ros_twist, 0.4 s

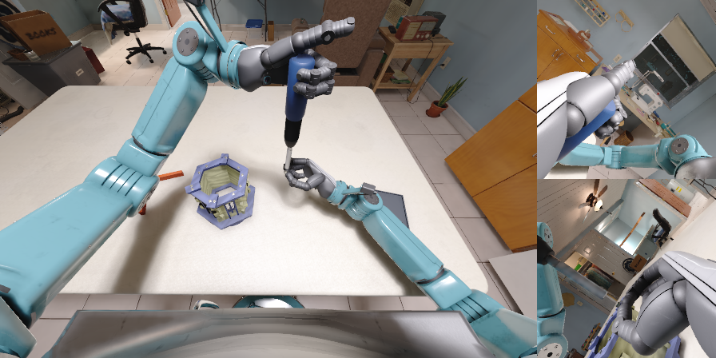R 435 -36 161, -24 95 19, 97 24 2, 0, tips 18 41 106, 19 53 107, 7 45 63. L 378 -62 404, -91 -41 -2, -41 91 3, 0, tips 66 -94 80, 22 -44 79, 5 -43 79. Base. Head 0 55. Camera 168 0 524, 57 0 -82, 0 -100 0

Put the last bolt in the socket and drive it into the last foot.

right_twist: {linear: {x: 0.000, y: 0.000, z: 0.000}, angular: {x: 0.00, y: 0.00, z: 0.00}}
right_gripper: {position: 0.000}
right_thumb: {thumb_x: 0.000, thumb_y: 0.000, thumb_z: 0.000}
right_index: {index_x: 0.000, index_y: 0.000, index_z: 0.000}
right_middle: {middle_x: 0.000, middle_y: 0.000, middle_z: 0.000}
left_twist: {linear: {x: -0.002, y: -0.001, z: -0.007}, angular: {x: 0.00, y: 0.00, z: 0.00}}
left_gripper: {position: 0.000}
left_thumb: {thumb_x: 0.000, thumb_y: 0.000, thumb_z: 0.000}
left_index: {index_x: 0.000, index_y: 0.000, index_z: 0.000}
left_middle: {middle_x: 0.000, middle_y: 0.000, middle_z: 0.000}
cmd_vel: {linear: {x: 0.000, y: 0.000}, angular: {z: 0.000}}
head: {pan: 0.00, tilt: 0.00}
